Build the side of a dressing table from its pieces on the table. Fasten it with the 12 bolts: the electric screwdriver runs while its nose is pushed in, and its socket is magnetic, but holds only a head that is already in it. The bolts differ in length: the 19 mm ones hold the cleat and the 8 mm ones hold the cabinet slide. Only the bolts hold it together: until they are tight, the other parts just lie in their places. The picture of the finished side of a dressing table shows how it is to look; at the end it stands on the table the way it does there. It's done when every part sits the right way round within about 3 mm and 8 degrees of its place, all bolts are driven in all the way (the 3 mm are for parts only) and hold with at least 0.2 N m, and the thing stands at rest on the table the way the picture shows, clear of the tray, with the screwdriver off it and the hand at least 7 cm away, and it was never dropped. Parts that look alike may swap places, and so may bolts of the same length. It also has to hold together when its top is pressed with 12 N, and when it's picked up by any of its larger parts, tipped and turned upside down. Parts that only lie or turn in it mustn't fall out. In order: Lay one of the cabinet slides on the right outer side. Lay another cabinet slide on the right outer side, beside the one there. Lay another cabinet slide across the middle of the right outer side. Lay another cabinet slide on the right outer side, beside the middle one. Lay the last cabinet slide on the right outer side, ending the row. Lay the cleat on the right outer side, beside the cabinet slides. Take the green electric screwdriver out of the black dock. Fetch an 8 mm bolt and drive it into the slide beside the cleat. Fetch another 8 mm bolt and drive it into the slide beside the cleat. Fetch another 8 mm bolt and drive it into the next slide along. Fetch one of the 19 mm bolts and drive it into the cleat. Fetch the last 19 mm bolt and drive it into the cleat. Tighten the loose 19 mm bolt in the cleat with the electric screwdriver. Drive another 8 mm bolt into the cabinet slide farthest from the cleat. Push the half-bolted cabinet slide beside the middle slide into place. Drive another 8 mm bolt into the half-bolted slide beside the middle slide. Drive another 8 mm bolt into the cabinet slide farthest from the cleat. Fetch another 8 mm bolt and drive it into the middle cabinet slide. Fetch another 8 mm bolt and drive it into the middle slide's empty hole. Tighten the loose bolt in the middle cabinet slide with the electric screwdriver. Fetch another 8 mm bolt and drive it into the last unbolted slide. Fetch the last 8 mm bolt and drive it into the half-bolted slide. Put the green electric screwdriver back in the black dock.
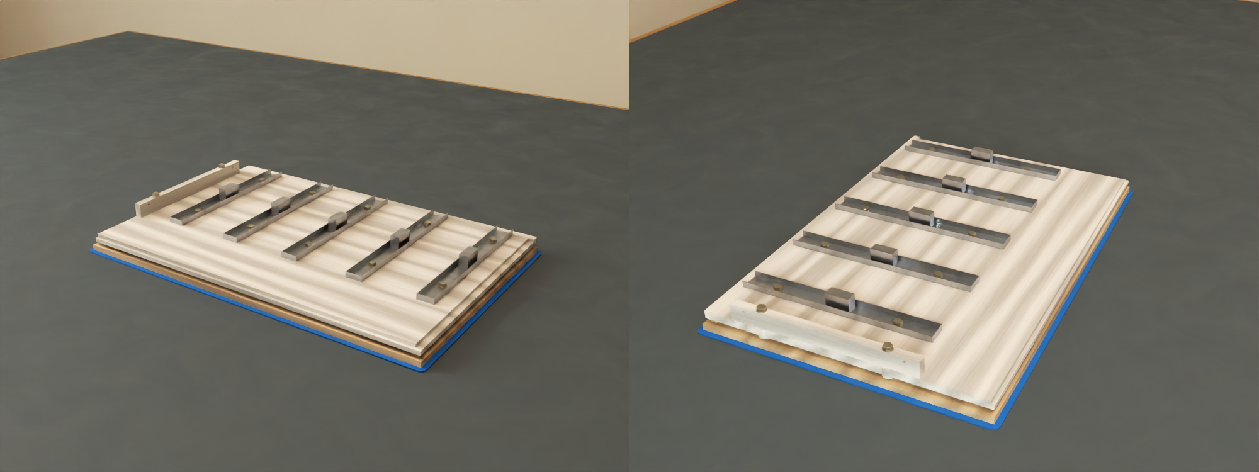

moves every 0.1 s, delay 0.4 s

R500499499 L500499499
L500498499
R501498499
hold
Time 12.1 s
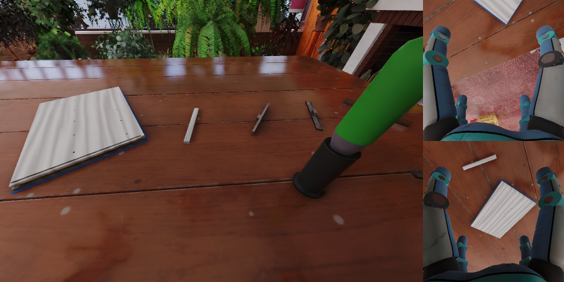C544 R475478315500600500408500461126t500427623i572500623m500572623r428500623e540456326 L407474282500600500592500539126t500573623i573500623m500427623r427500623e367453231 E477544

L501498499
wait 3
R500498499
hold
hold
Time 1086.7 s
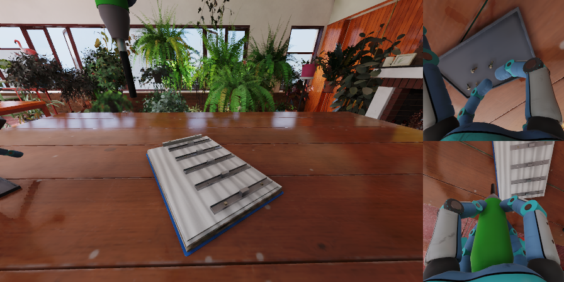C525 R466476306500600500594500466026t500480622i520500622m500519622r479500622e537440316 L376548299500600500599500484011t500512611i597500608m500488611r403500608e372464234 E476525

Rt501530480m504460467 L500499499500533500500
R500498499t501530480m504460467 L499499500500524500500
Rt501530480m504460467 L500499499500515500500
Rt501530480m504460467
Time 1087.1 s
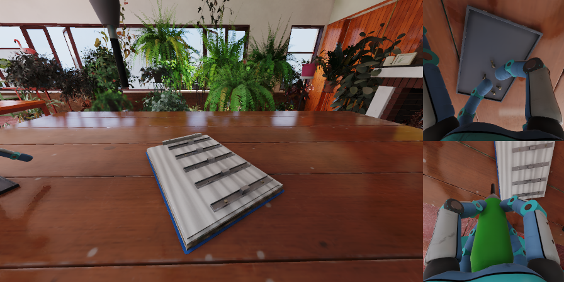C525 R465473306500600500594500466026t500480622i520500622m500519622r479500622e535437314 L375546299500600500564500423011t500512611i597500608m500488611r403500608e371465233 E476525

Rt501530480m504460467 L500498499500501500500
Rt501530480m504460467
Rt501530480m504460467
Rt501530480m504460467
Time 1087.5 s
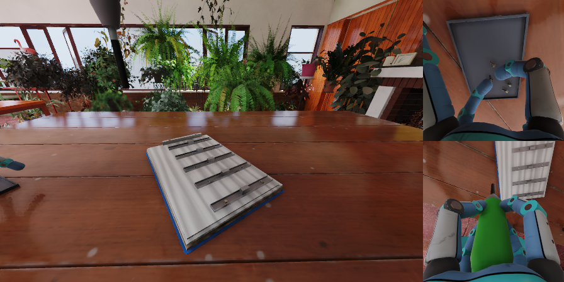C525 R465473306500600500594500466026t500480622i520500622m500519622r479500622e535437314 L375547300500600500536500407011t500512611i597500608m500488611r403500608e371466232 E476525

Rt501530480m504460467
Rt501530480m504460467 L501499499
Rt501530480m504460467
Rt501530480m504460467
Rt501530480m504460467
Rt501530480m504460467
Rt501530480m504460467
Rt501530480m504460467
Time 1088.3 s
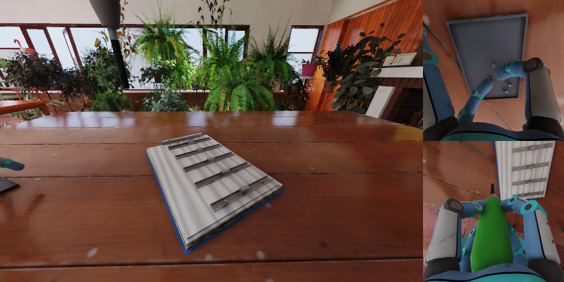C525 R465473306500600500594500466026t500480622i520500622m500519622r479500622e535437314 L375547300500600500536500407011t500512611i597500608m500488611r403500608e371466232 E476525

Rt501530480m504460467
Rt501530480m504460467
Rt501530480m504460467
Rt501530480m504460467
Rt501530480m504460467
Rt501530480m504460467
Rt501530480m504460467
Rt501530480m504460467
Rt501530480m504460467
Rt501530480m504460467
Rt501530480m504460467
Rt501530480m504460467
Rt501530480m504460467
Rt501530480m504460467
Rt501530480m504460467
Rt501530480m504460467
Rt501530480m504460467
Rt501530480m504460467
Rt501530480m504460467
Rt501530480m504460468
Rt501530480m504460468
Rt501530480m504460467
Rt501530480m504460467
Rt501530480m504460467
Rt501530480m504460468
Rt501530480m504460468
Rt501530480m504460468
Rt501530480m504460467
Rt501530480m504460467
Rt501530480m504460468
Rt501530480m504460468
Rt501530480m504460468
Rt501530479m504460467
Rt501530479m504460467
Rt501530480m504460468
Rt501530480m504460468
Rt501530480m504460468
Rt501530480m504460468
Rt501530479m504460467
Rt501530479m504460467
Rt501530480m504460468
Rt501530480m504460468 L502504500500499500500
Rt501530480m504460468 L504510500500498500500
Rt501530480m504460468 L504512500500498500500
Rt501530479m504460467 L502511500501498500500
Rt501530479m504460467 L501509499
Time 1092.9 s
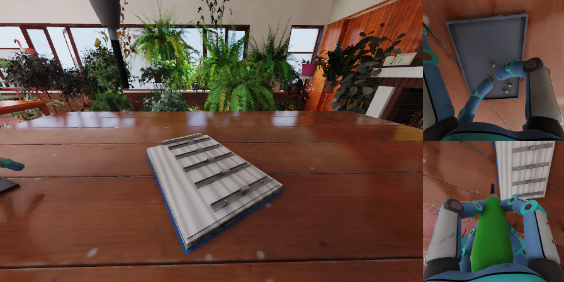C525 R465473306500600500594500466026t500480622i520500622m500519622r479500622e535437314 L375547300500600500536500407011t500512611i597500608m500488611r403500608e371466232 E476525

Rt501530480m504460468 L501507499
Rt501530480m504460468 L501504500
Rt501530480m504460468
Rt501530480m504460468
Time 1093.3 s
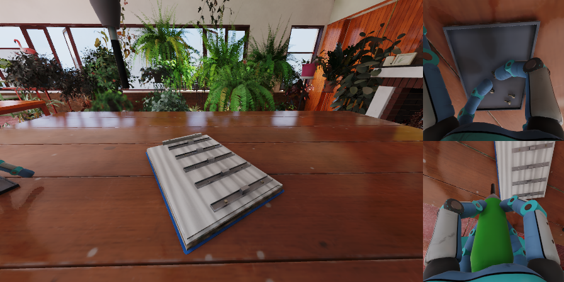C525 R465473306500600500594500466026t500480622i520500622m500519622r479500622e535437314 L376553300500600500539500408011t500512611i597500608m500488611r403500608e371469234 E476525

Rt501530479m504460467
Rt501530479m504460467
Rt501530480m504460468
Rt501530480m504460468
Rt501530480m504460468 Lm500499501
Rt501530480m504460468 L500500499
Rt501530479m504460467
Rt501530479m504460467
Rt501530480m504460468 L500501499
Rt501530480m504460468 Lm500498501
Rt501530480m504460468
Rt501530480m504460468
Rt501530479m504460467r538500468 Lt500501501
Rt501530479m504460467 Lt500501502
Rt501530480m504460468 Lt500496501m500504501
Rt501530480m504460468
Rt501530480m504460468 Lt500496500m500505500
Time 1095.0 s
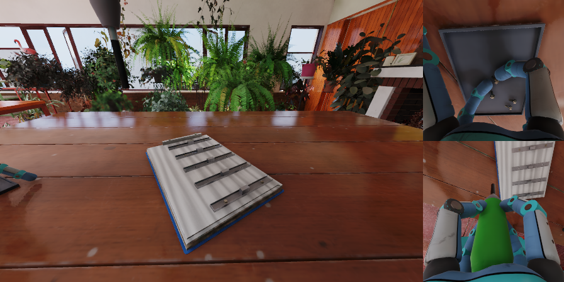C525 R465474306500600500594500466026t500480622i520500622m500519622r479500622e535437314 L376554300500600501539501408010t500512611i597500608m500488611r403500608e371470234 E476525

Rt501530479m504460467 Lt500496500m500505500
Rt501530479m504460467 Lt500496501m500504501
Rt501530480m504460468 Lt500500501m500501500
Rt501530480m504460468 Lt500499498i498500501m500503497r502500502
Rt501530480m504460468 L500502499t500498497i496500504m500505495r504500504
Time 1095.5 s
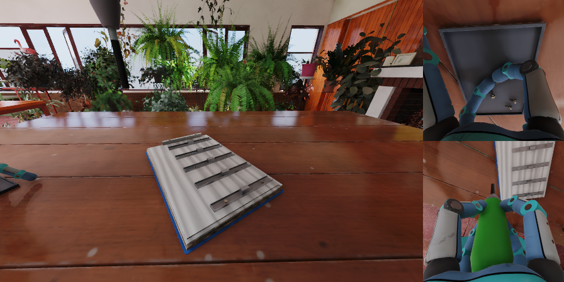C525 R465474306500600500594500466026t500480622i520500622m500519622r479500622e535437314 L376554300500600501539501408001t500507610i597500608m500493611r403500608e372470234 E476525

Rt501530479m504460467 Lt500497498i495500504m500505497r506500505
Rt501530479m504460467 Li495500504r506500505e498510497
Rt501530480m504460468 L500499498t500496498i495500504m500506497r505500504
Rt501530480m504460468 L500496498i495500504m500507496r504500503
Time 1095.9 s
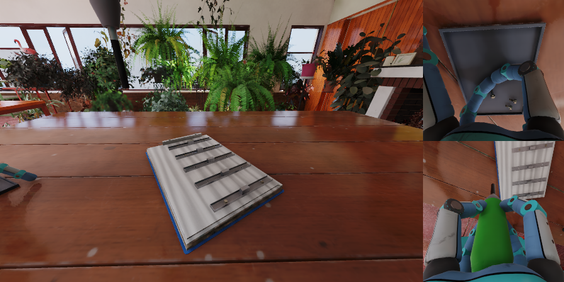C525 R465474306500600500594500466026t500480622i520500622m500519622r479500622e535437314 L376554300500600501539501408000t500506610i595500610m500494610r404500609e372470234 E476525

Rt501530480m504460468 L500492498t500495497i494500504m500508495
Rt501530479m504460467 L498486498m500509494
Rt501530479m504460467 L496483498t500494495m500510492r503500502
Rt501530480m504460468 L495483497t500493495i496500502m500511492r504500502
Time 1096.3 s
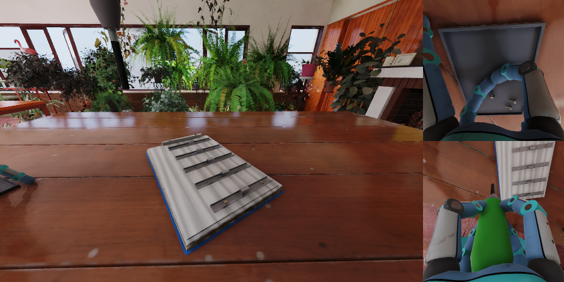C525 R465474306500600500594500466026t500480622i520500622m500519622r479500622e535437314 L376555300500600501539501408000t500506610i590500614m500494611r410500614e371473233 E476525

Rt501530480m504460468 L497487498i495500503r504500503
Rt501530480m504460468 L499492498i495500503r505500503
Rt501530479m504460467 Li495500502m500511491
Rt501530479m504460467 Lt500493494r501500501
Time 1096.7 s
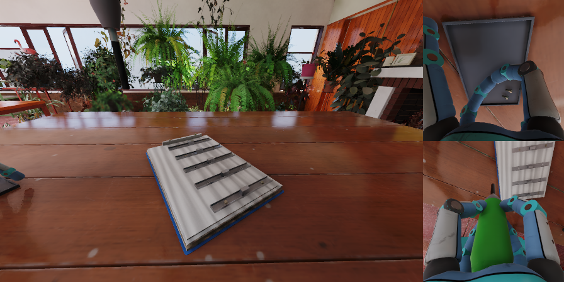C525 R465474306500600500594500466026t500480622i520500622m500519622r479500622e535437314 L375550299500600501539501408000t500506611i584500618m500495611r413500616e370471232 E476525

Rt501530480m504460468 Li497500501r501500501
Rt501530480m504460468 Li498500501r501500500
Rt501530480m504460468 Lr498500499
Rt501530479m504460467
Rt501530479m504460467
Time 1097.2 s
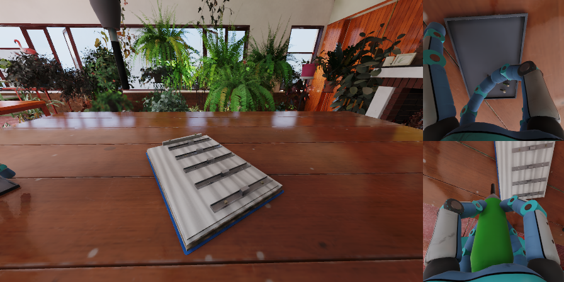C525 R465474306500600500594500466026t500480622i520500622m500519622r479500622e535437314 L374547299500600501539501408000t500505611i577500621m500495611r418500619e370469231 E476525

Rt501530480m504460468
Rt501530480m504460468
Rt501530480m504460468
Rt501530479m504460467
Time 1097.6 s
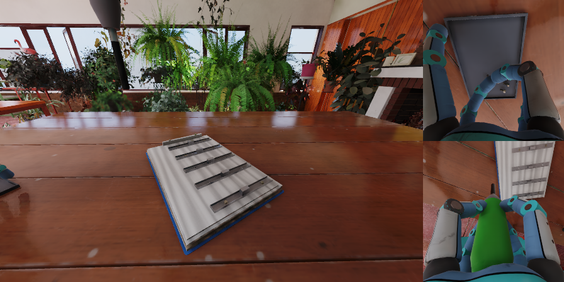C525 R465474306500600500594500466026t500480622i520500622m500519622r479500622e535437314 L374547299500600501539501408000t500505611i575500622m500495611r418500620e370469231 E476525

Rt501530479m504460467
Rt501530480m504460468
Rt501530480m504460468
Rt501530480m504460468
Rt501530479m504460467
Rt501530479m504460467
Rt501530480m504460468
Rt501530480m504460468
Rt501530480m504460468
Rt501530479m504460467
Rt501530479m504460467
Rt501530480m504460468
Rt501530480m504460468
Rt501530480m504460468
Rt501530479m504460467
Rt501530479m504460467
Rt501530480m504460468
Rt501530480m504460468
Rt501530480m504460468
Rt501530479m504460467
Rt501530479m504460467
Rt501530480m504460468
Rt501530480m504460468
Rt501530480m504460468
Rt501530479m504460467
Rt501530479m504460467
Rt501530480m504460468
Rt501530480m504460468
Rt501530480m504460468
Rt501530479m504460467
Rt501530479m504460467
Rt501530480m504460468
Rt501530480m504460468
Rt501530480m504460468
Rt501530479i459500464m504460467
Rt501530479m504460467
Rt501530480i459500465m504460468
Rt501530480m504460468
Rt501530480m504460468
Rt501530479m504460467
Rt501530479m504460467
Rt501530480m504460468
Rt501530480m504460468
Rt501530480m504460468
Rt501530479i459500464m504460467
Rt501530479m504460467
Rt501530480i459500465m504460468
Rt501530480m504460468
Rt501530480m504460468 Lt500493495
Rt501530479i459500464m504460467
Rt501530479m504460467
Rt501530480m504460468
Rt501530480i459500465m504460468
Rt501530480m504460468
Rt501530480m504460468
Rt501530479i459500464m504460467
Rt501530479m504460467
Rt501530480m504460468
Rt501530480i459500465m504460468
Rt501530480m504460468
Rt501530480m504460468
Rt501530479i459500464m504460467
Rt501530479m504460467
Rt501530480m504460468
Rt501530480i459500465m504460468
Rt501530480m504460468
Rt501530480m504460468
Rt501530479i459500464m504460467
Rt501530479m504460467
Rt501530480m504460468
Rt501530480i459500465m504460468
Rt501530480m504460468
Rt501530480m504460468
Rt501530479i459500464m504460467
Rt501530479m504460467
Rt501530480m504460468
Rt501530480i459500465m504460468
Rt501530480m504460468
Rt501530480m504460468
Rt501530479i459500464m504460467 L500498499
Rt501530479m504460467 L500490500
Rt501530480m504460468 L500480500
Rt501530480i459500465m504460468 L504474500500497499500
Rt501530480m504460468 L509473499501493497500
Rt501530480m504460468 L516478499502484492500
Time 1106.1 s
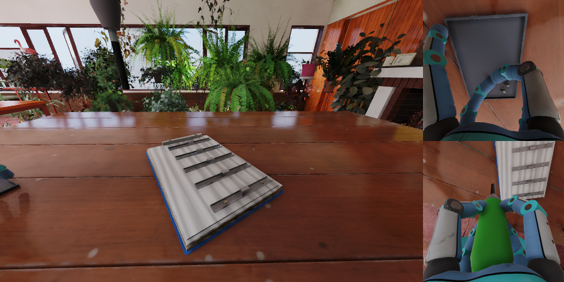C525 R465474306500600500594500466026t500480622i520500622m500519622r479500622e535437314 L374547299500600501539500408000t500505611i575500622m500495611r416500618e370469231 E476525

Rt501530479i459500464m504460467 L521485499503475487500
Rt501530479m504460467 L524490499503472484500
Rt501530480m504460468 L525491499502471482500e495499489
Rt501530480i459500465m504460468 L526492499499471481500
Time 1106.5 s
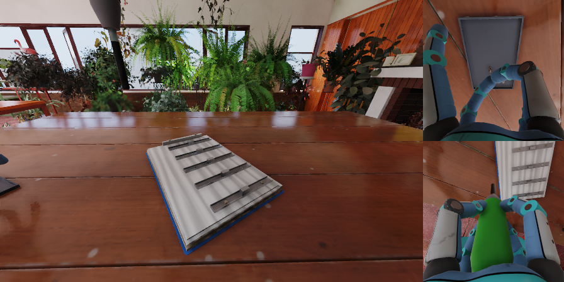C525 R465474306500600500594500466026t500480622i520500622m500519622r479500622e535437314 L376538299502600501544500410000t500505611i575500622m500495611r416500618e369464229 E476525

Rt501530480m504460468 L527492499497471481500
Rt501530480m504460468 L527492499496472481500
Rt501530479i459500464m504460467 L527492499495473480500
Rt501530479m504460467 L526493499493474479500
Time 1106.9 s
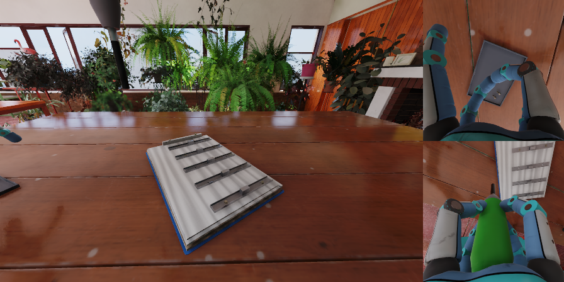C525 R465474306500600500594500466026t500480622i520500622m500519622r479500622e535438314 L387533299523597510575490435000t500505611i575500622m500495611r416500618e367463224 E476525

Rt501530480m504460468 L526493500492475478500
Rt501530480i459500465m504460468 L527493500490476478500
Rt501530480m504460468 L527492499489477478500
Rt501530480m504460468 L527492499488478477500
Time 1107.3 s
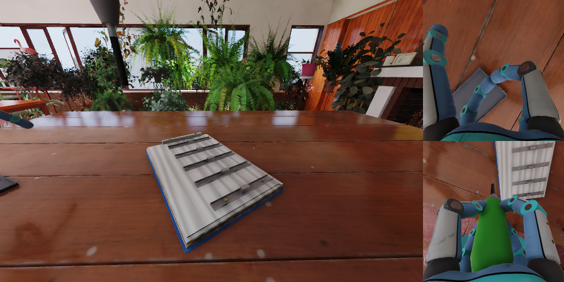C525 R465473305500600500594500465026t500480622i520500622m500519622r479500622e535438311 L399529299544588519588462471000t500505611i575500622m500495611r416500618e364465220 E476525

Rt501530479i459500464m504460467 L526493499486480476500
Rt501530479m504460467 L527493499485481475500e499509499
Rt501530480m504460468 L528492499485483475500
Rt501530480m504460468 L527492499484484475500
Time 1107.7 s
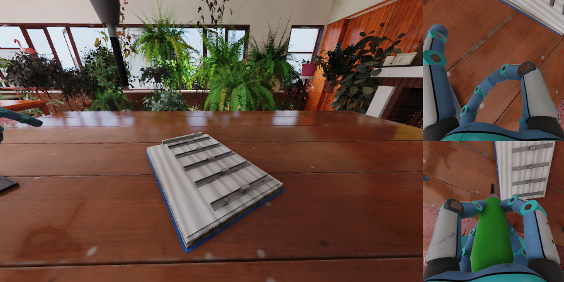C525 R465474305500600500594500465026t500480622i520500622m500519622r479500622e535438311 L412526300563573527574433511000t500505611i575500622m500495611r416500618e363468217 E476525

Rt501530480m504460468 L527493499482486475500
Rt501530480m504460468 L528493499481488474500
Rt501530480m504460468 L529493499481489474500
Rt501530480m504460468 L527493500481491474500
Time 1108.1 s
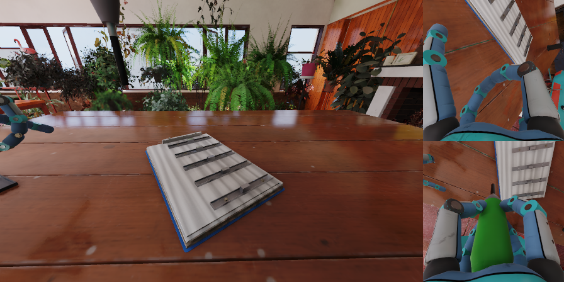C525 R465473305500600500594500465026t500480622i520500622m500519622r479500622e535438311 L424523300578553533537419545000t500505611i575500622m500495611r416500618e362471216 E476525

Rt501530480m504460468 L527493500480493473500
Rt501530480m504460468 L526493500481495474500
Rt501530480m504460468 L526493501482497475500
Rt501530480m504460468 L525494502485498480500e510520508
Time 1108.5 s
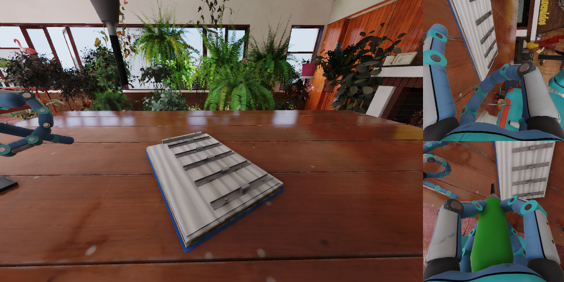C525 R465473305500600500594500465026t500480622i520500622m500519622r479500622e535437311 L436520300587531538495429571000t500505611i575500622m500495611r416500618e363479217 E476525

Rt501530480m504460468 L522496503490499487500
Rt501530480m504460468 L523497505495500493500
Rt501530480m504460468 L525498507
Rt501530480m504460468 L522496508500500500500
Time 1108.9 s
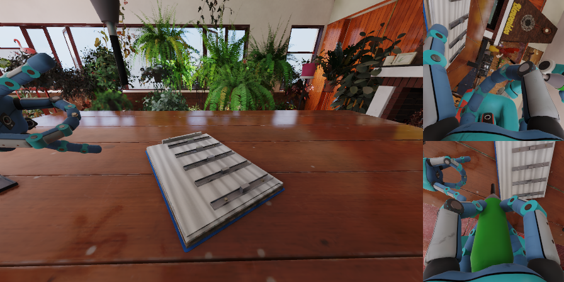C525 R465473305500600500594500465026t500480622i520500622m500519622r479500622e535437311 L448516301592506539466462586000t500505611i575500622m500495611r416500618e365492219 E476525

Rt501530480m504460468 L518497506
Rt501530480m504460468 L511498503
Rt501530480m504460468 Lm500511490
Rt501530480m504460468
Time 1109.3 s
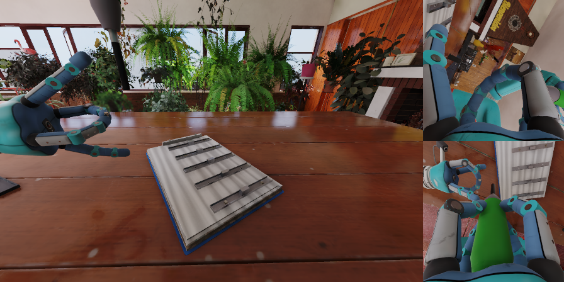C525 R465474307500600500594500466026t500480622i520500622m500519622r479500622e535438314 L458516305591498540460476588000t500505611i575500622m500495611r416500618e371498225 E476525

Rt501530480m504460468
Rt501530480m504460468
Rt501530480m504460468
Rt501530480m504460468
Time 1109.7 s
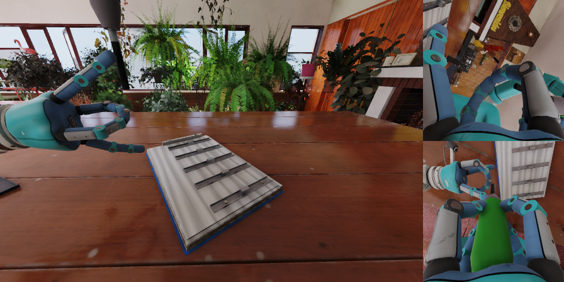C525 R465474306500600500594500466026t500480622i520500622m500519622r479500622e535437314 L463516307591498541460476588000t500505611i575500622m500495611r416500618e373499228 E476525

Rt501530480m504460468
Rt501530480m504460468
Rt501530480m504460468
Rt501530480m504460468
Rt501530480m504460468
Rt501530480m504460468
Rt501530480m504460468
Rt501530480m504460468
Rt501530480m504460468
Rt501530480m504460468
Rt501530480m504460468
Rt501530480m504460468
Rt501530480m504460468
Rt501530480m504460468 Lt500494495
Rt501530480m504460468
Rt501530480m504460468
Rt501530480m504460468
Rt501530480m504460468
Rt501530480m504460468
Rt501530480m504460468r538500469
Rt501530480m504460468
Rt501530480m504460468
Rt501530480m504460468
Rt501530480m504460468
Rt501530480m504460468
Rt501530480m504460468
Rt501530480m504460468
Rt501530480m504460468
R500497499500504500500t501530480m504460468 L500496499
R500497499500509500500t501530480m504460468 L501491499
R501497499501512500500t501530480m504460468 L501488500
R501498499501515500500t501530480m504460468 L501489499
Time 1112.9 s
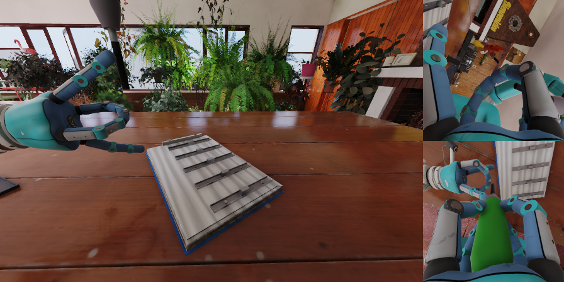C525 R465474306500600500594500466026t500480622i520500622m500519622r479500622e535437314 L463516307591498541460475588000t500505611i575500622m500495611r416500618e373498228 E476525

R501498498500515500500t501530480m504460468 L500492499
R500497498500512500500t501530480m504460468
R500497499500507500500t501530480m504460468
Rt501530480m504460468
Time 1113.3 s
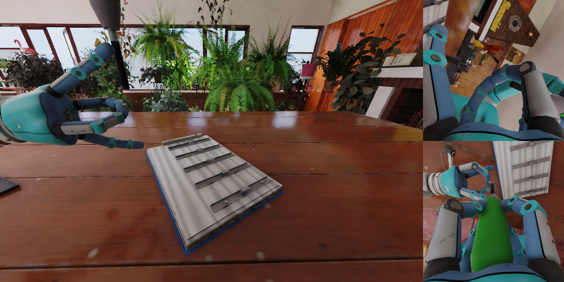C525 R465474307500600501589500455026t500480622i520500622m500519622r479500622e535437314 L463513307591499541460475588000t500505611i575500622m500495611r416500618e372497229 E476525

Rt501530480m504460468
Rt501530480m504460468
Rt501530480m504460468
Rt501530480m504460468
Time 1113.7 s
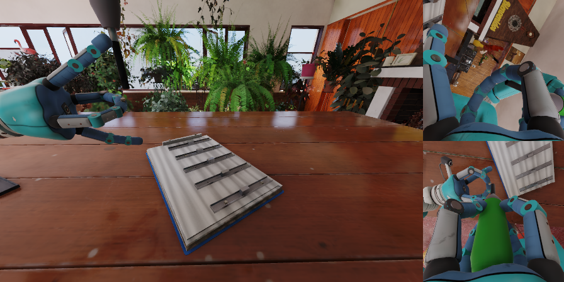C525 R464474306501600500580500440026t500480622i520500622m500519622r479500622e535436313 L463511307591499541460475588000t500505611i575500622m500495611r416500618e372496229 E476525

Rt501530480m504460468
Rt501530480m504460468
Rt501530480m504460468
Rt501530480m504460468
Rt501530480m504460468
Rt501530480m504460468
Rt501530480m504460468
Rt501530480m504460468
Rt501530480m504460468
Rt501530480m504460468
Rt501530480m504460468
Rt501530480m504460468
Rt501530480m504460468
Rt501530480m504460468
Rt501530480m504460468
Rt501530480m504460468
Rt501530480m504460468
Rt501530480m504460468
Rt501530480m504460468
Rt501530480m504460468
Rt501530480m504460468
Rt501530480m504460468
Rt501530480m504460468
Rt501530480m504460468
Rt501530480m504460468
Rt501530480m504460468
Rt501530480m504460468
Rt501530480m504460468
Rt501530480m504460468
Rt501530480m504460468
Rt501530480m504460468
R501497499500504500500t501530480m504460468
R501497499500508500500t501530480m504460468
R500498499500509500500t501530480m504460468
R500498499500508500500t501530480m504460468
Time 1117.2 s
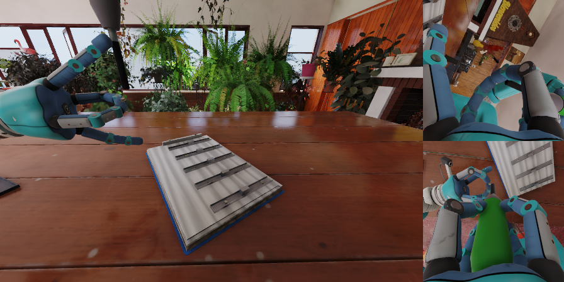C525 R464474306501600500580500440026t500480622i520500622m500519622r479500622e535436313 L463511307591499541460475588000t500505611i575500622m500495611r416500618e372496229 E476525

R500498498500505501500t501530480m504460468
R501497499t501530480m504460468
R501497499t501530480m504460468
Rt501530480m504460468
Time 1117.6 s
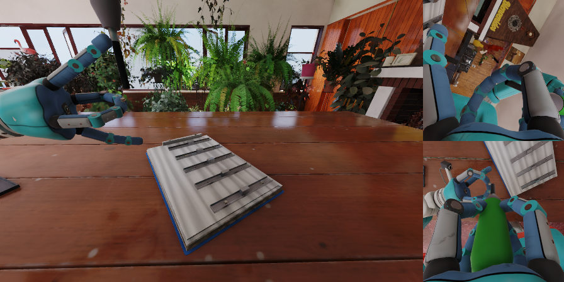C525 R464474307501600500574500433026t500480622i520500622m500519622r479500622e535436313 L463511307591499541460475588000t500505611i575500622m500495611r416500618e372496229 E476525

Rt501530480m504460468
Rt501530480m504460468
Rt501530480m504460468
Rt501530480m504460468
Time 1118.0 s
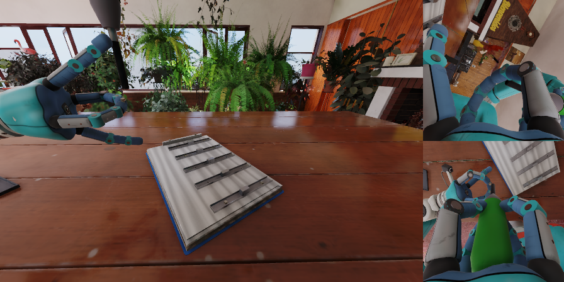C525 R464474306500600500571500430026t500480622i520500622m500519622r479500622e535435313 L463511307591498541460475588000t500505611i575500622m500495611r416500618e372496229 E476525

Rt501530480m504460468
Rt501530480m504460468
Rt501530480m504460468
Rt501530480m504460468
Rt501530480m504460468
Rt501530480m504460468
Rt501530480m504460468
Rt501530480m504460468
Rt501530480m504460468
Rt501530480m504460468
Rt501530480m504460468
Rt501530480m504460468
Rt501530480m504460468
Rt501530480m504460468
Rt501530480m504460468
Rt501530480m504460468
Rt501530480m504460468
Rt501530480m504460468
Rt501530480m504460468
Rt501530480m504460468
Rt501530480m504460468
Rt501530480m504460468
Rt501530480m504460468
Rt501530480m504460468
Rt501530480m504460468
Rt501530480m504460468
Rt501530480m504460468
Rt501530480m504460468
Rt501530480m504460468
Rt501530480m504460468 L501497499
Rt501530480m504460468 L503494499
Rt501530479m504460467 L505492500
Rt501530479m504460467 L505492500
Rt501530480m504460468 L504493499
Rt501530480m504460468 L502493499
Rt501530480m504460468 L500494500
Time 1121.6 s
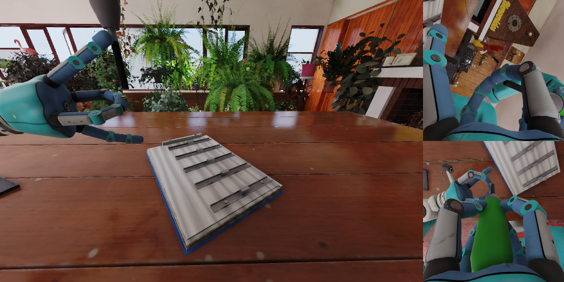C525 R464474306500600500571500430026t500480622i520500622m500519622r479500622e535435313 L463510307591499541460475588000t500505611i575500622m500495611r416500618e372495229 E476525

Rt501530479m504460467
Rt501530479m504460467
Rt501530480m504460468 L500497500
Rt501530480m504460468
